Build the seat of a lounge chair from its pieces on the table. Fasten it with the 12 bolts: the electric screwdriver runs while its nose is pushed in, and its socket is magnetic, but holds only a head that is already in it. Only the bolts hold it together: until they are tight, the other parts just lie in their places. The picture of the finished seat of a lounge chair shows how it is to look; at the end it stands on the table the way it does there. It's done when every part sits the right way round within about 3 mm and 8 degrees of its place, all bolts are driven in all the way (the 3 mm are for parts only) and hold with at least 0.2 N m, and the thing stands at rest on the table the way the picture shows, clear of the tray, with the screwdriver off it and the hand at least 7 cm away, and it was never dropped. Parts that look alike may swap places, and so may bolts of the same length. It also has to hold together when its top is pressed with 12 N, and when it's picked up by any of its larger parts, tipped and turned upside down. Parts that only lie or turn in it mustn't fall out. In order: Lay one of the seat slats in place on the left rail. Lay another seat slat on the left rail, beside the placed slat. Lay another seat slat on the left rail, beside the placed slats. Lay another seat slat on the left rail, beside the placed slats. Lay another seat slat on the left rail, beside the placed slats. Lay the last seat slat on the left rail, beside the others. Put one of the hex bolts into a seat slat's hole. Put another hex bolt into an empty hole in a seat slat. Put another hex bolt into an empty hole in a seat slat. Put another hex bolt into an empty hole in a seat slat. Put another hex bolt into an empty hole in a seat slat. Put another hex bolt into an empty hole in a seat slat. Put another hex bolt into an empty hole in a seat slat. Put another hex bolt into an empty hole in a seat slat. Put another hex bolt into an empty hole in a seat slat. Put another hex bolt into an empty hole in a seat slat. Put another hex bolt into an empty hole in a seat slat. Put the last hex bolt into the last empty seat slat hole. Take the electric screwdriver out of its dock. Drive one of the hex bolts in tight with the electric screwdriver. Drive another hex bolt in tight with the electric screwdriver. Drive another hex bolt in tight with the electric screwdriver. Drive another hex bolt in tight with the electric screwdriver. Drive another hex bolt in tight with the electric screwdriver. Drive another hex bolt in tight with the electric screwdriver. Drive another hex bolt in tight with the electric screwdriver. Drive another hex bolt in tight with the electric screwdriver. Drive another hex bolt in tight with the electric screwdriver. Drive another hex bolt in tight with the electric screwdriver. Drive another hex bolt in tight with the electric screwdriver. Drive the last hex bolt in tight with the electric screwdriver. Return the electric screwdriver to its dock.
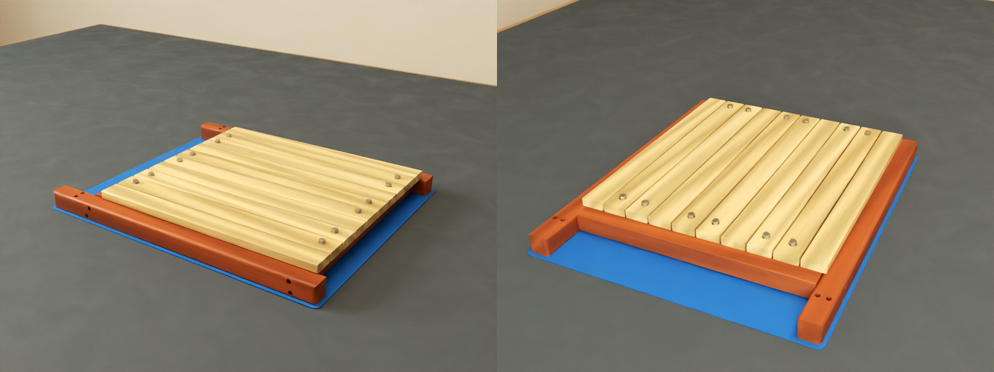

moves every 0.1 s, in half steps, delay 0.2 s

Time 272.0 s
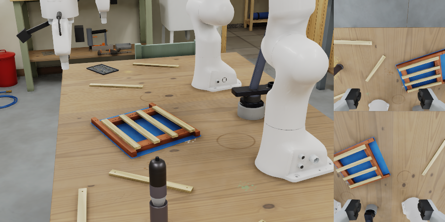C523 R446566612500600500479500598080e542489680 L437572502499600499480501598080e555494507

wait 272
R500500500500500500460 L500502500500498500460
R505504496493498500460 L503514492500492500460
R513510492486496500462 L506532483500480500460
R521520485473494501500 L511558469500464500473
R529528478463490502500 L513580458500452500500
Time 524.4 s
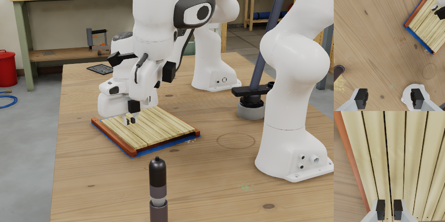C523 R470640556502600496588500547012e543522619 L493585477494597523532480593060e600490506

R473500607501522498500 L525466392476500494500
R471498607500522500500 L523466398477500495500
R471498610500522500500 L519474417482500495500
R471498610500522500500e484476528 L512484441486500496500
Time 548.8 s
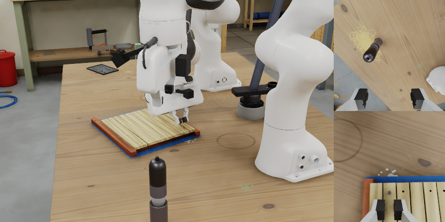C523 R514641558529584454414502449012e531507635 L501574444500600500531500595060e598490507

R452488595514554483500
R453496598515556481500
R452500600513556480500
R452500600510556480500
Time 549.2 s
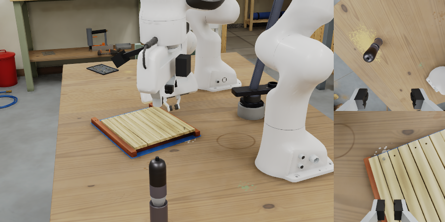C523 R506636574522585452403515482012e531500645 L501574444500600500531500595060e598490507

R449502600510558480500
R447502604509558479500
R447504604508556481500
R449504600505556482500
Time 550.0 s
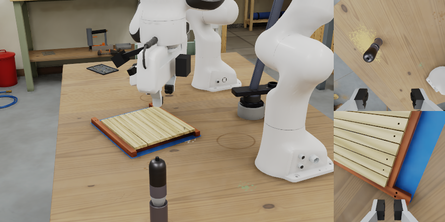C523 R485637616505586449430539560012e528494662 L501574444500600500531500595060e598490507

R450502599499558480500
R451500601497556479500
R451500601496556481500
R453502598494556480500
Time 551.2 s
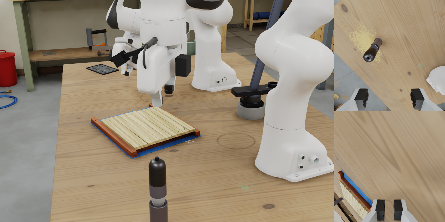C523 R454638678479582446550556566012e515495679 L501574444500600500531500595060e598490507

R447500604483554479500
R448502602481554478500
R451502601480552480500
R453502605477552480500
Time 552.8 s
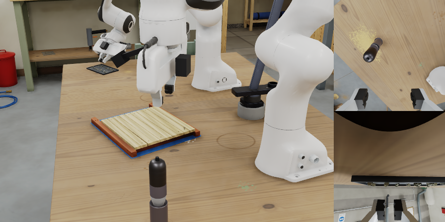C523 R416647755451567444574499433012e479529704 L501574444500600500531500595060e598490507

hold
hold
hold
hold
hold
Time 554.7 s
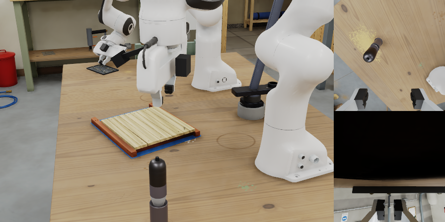C523 R416649755449566445573500432012e478531706 L501574444500600500531500595060e598490507

R500508500
hold
hold
hold
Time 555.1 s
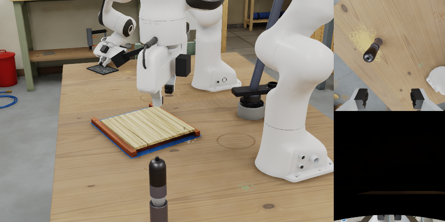C523 R416651755449566445573500432012e478532706 L501574444500600500531500595060e598490507

hold
R500500500500500500488e512490518
hold
R501498503
L500500500
R501498503
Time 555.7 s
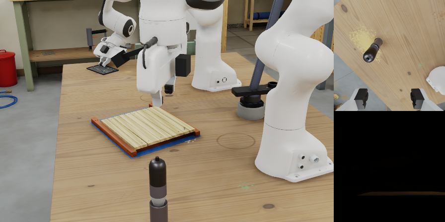C523 R416651756449566445573500432006e479531709 L501574444500600500531500595060e598490507

hold
hold
hold
hold
hold
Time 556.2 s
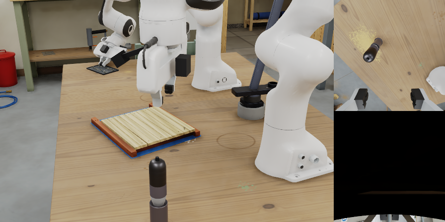C523 R416651755449566445573500432006e479531708 L501574444500600500531500595060e598490507

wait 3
R500492500
R499480497502498501500
R501462491508490505500
R509450479515478510500
R521440457522468514500
R533444431527460517500
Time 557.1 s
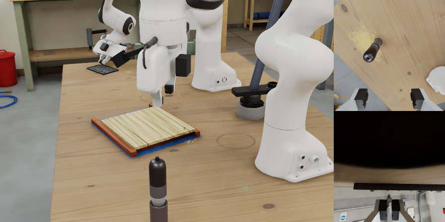C523 R416647755450567445575503434006e480528707 L501574444500600500531500595060e598490507

R539460411530454520500
R544478407528452519500
R546490401526452519500
R547494399526452519500e544456457
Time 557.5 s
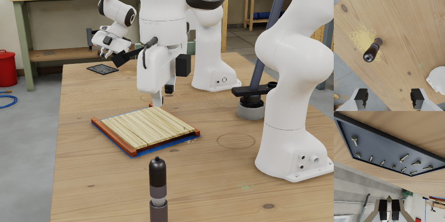C523 R422636742455571445588524459006e489514699 L501574444500600500531500595060e598490507

R545496398526452519500
R544498402524452518500
R544498402523450520500
R547498399521448519500
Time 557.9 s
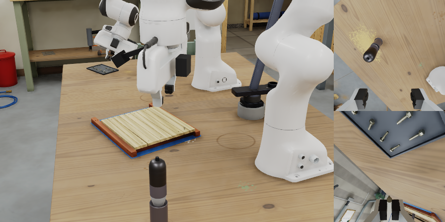C523 R431634722462575445590543496006e499505691 L501574444500600500531500595060e598490507

R548498397521450519500
R548498397519450519500
R547498399519448519500
R547500402519448519500
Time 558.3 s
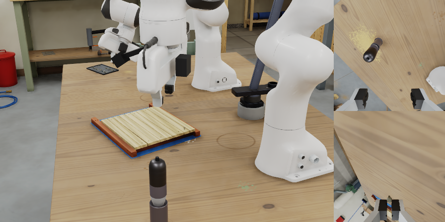C523 R441634702471579446577553535006e509498687 L501574444500600500531500595060e598490507

R547500399516448520500
R545498398514448519500
R545498398511448519500
R544498400511448519500
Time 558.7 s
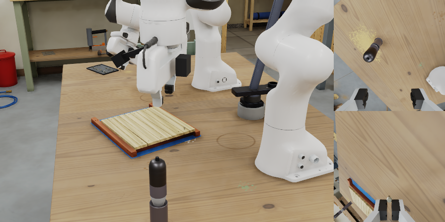C523 R451633681479582447549556566006e518494683 L501574444500600500531500595060e598490507

R544496400510448518500
R543496397510446518500
R543498397509446520500
R543500397507446519500
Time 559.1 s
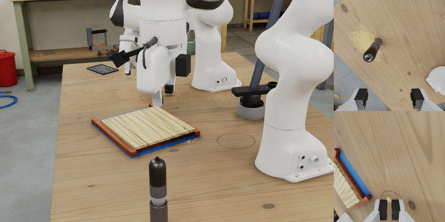C523 R460633660487584448512554583006e525492680 L501574444500600500531500595060e598490507

R543500397504446519500
R544502400502446518500
R547500402502446518500
R546500404502446518500
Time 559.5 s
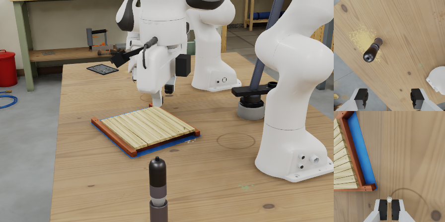C523 R469632639495586449471548583006e528492674 L501574444500600500531500595060e598490507

R546498404500446519500
R543498404498446518500
R544496407498446518500
R544494407497446519500
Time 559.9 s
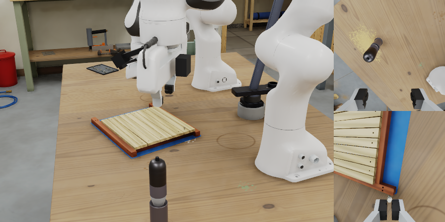C523 R479632618503586450435540565006e529493667 L501574444500600500531500595060e598490507

R546496404495446518500
R546498401494446517500
R546498401492446516500
R546498401491446518500
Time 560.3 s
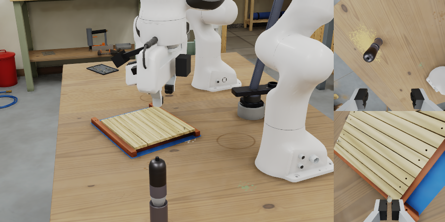C523 R488632598511587451410530533006e529494661 L501574444500600500531500595060e598490507

R548500400491446518500e502518456
R548502400489448517500
R546502401486448517500
R543508404485448516500
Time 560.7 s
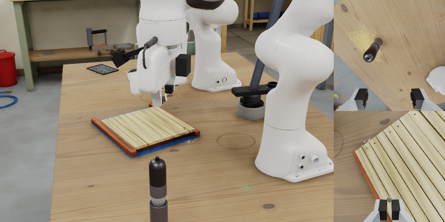C523 R499632577520586453402519493006e529498652 L501574444500600500531500595060e598490507

R538518413486452515500
R529528430487460513500
R516528460490476508500
R504524486495490504500
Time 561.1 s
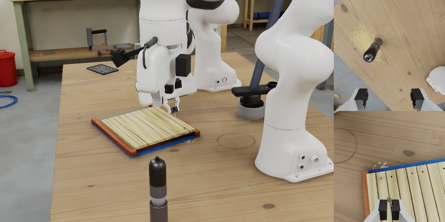C523 R508634558528584454411505455006e528503642 L501574444500600500531501595060e598490507

hold
R496504502
hold
hold
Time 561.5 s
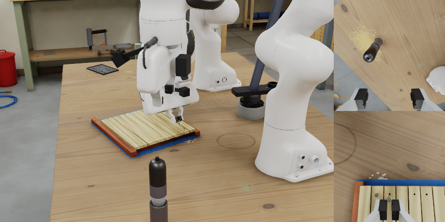C523 R510638552530584454417500445006e525508637 L501574444500600500531500595060e598490507

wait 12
R500502500
R500506500
R500512500
R500518500
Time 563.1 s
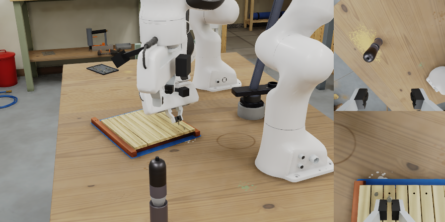C523 R510638552530584454416500445006e525508637 L501574444500600500531500595060e598490507

R500522500
R500520500
R498514499
R500508500
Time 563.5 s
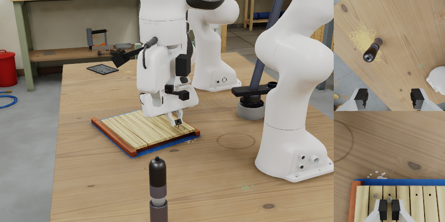C523 R510642553530584454416500445006e524510635 L501574444500600500531500595060e598490507

R500506500
R500504500
R500506500
R500504500
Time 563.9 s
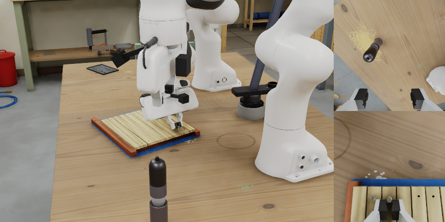C523 R510644552530584454416500445006e523511634 L501574444500600500531500595060e598490507

R500506500
hold
hold
hold
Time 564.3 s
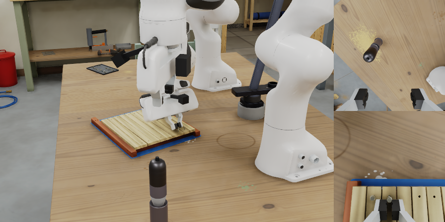C523 R510644553530584454416500445006e523511633 L501574444500600500531500595060e598490507

hold
R502500501500500500514e477502509
R502500501500500500505
R500500500
hold
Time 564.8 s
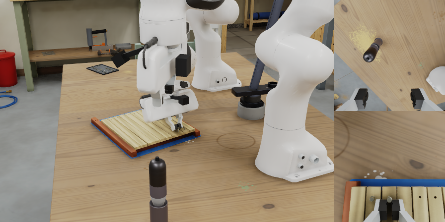C523 R510645552530584454416500445006e521512634 L501574444500600500531500595060e598490507

hold
hold
hold
hold
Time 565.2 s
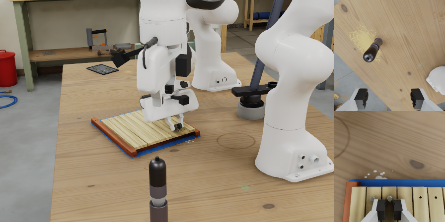C523 R510645552530584454416500445011e520512634 L501574444500600500531500595060e598490507

hold
hold
hold
hold
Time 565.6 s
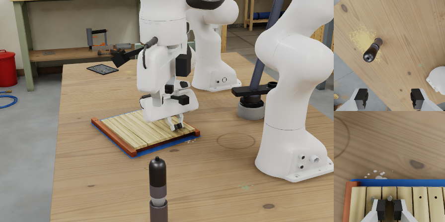C523 R510645552530584454416500445011e520512634 L501574444500600500531500595060e598490507

hold
hold
hold
hold
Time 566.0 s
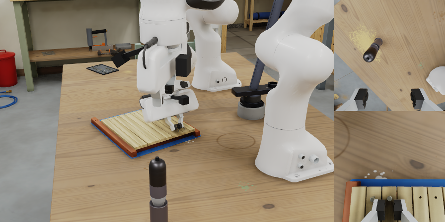C523 R510645552530584454416500445011e520512634 L501574444500600500531500595060e598490507

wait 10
R500496500
R500490500
R497480505501506498500
R491470518506516494500
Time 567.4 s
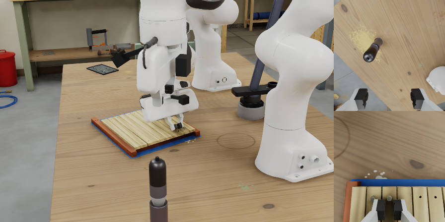C523 R510644552530584454416500445011e520512634 L501574444500600500531500595060e598490507

R479466539508530491500
R465472568513546487500
R455484590516556482500
R453492598515560481500
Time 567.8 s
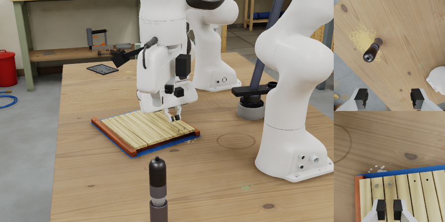C523 R507639558526584453409506459011e522507639 L501574444500600500531500595060e598490507

R452496600513562480500
R451498601512562482500
R448500602510562480500
R449502600509562479500
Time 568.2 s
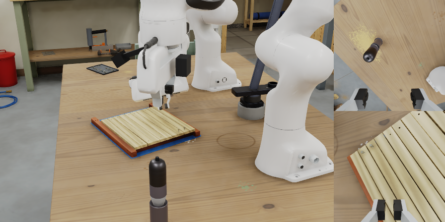C523 R497637578517586452402521503011e524501648 L501574444500600500531500595060e598490507

R450504599509562479500
R449504600506562480500
R449502600503562481500
R449500600501562479500
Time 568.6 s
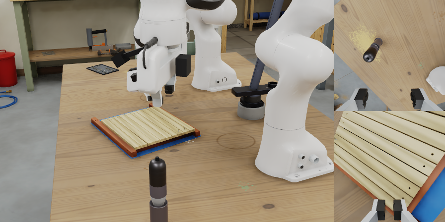C523 R486637599508587451418533547011e524497656 L501574444500600500531500595060e598490507

R450502599501562479500
R448502598499562480500
R448502598496562481500
R449502600496562481500
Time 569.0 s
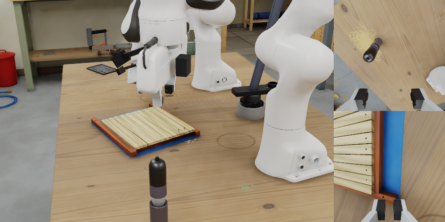C523 R476637620498587451453543577011e523495663 L501574444500600500531500595060e598490507

R451502601494562480500
R452502600491562480500
R451504597490562482500
R453504598489560481500
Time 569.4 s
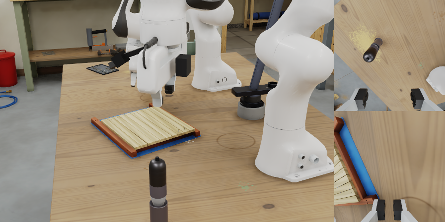C523 R465638641488586450498550587011e521494670 L501574444500600500531500595060e598490507

R453504601487560480500
R452502603484560480500
R452500600484560480500
R452500600481560481500
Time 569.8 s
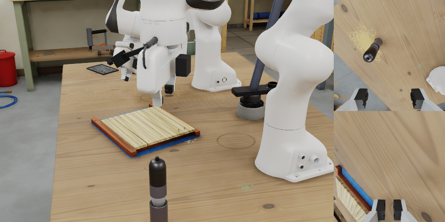C523 R455638661479584450543554572011e516495676 L501574444500600500531500595060e598490507

R453500601480558480500
R452502603479558481500
R451502601477558480500
R452502600474556481500
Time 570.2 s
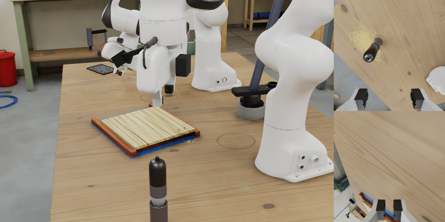C523 R445639682470581449576553538011e511497682 L501574444500600500531500595060e598490507

R450500599474556481500
R449498600473556483500
R447498599472556481500
R449500600470554480500e461530527
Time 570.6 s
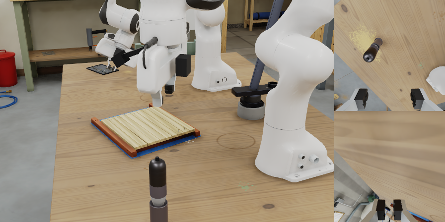C523 R434639703460577449590543494011e504501688 L501574444500600500531500595060e598490507

R449502596467552481500
R452508600466552483500
R454520596466550483500
R461536582468546484500
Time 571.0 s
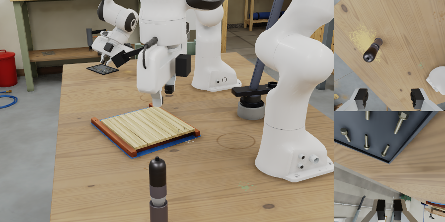C523 R424639724452572450584523452011e496507694 L501574444500600500531500595060e598490507

R473542559474536488500
R486536529484522495500
R494522506
R498512496499502502500
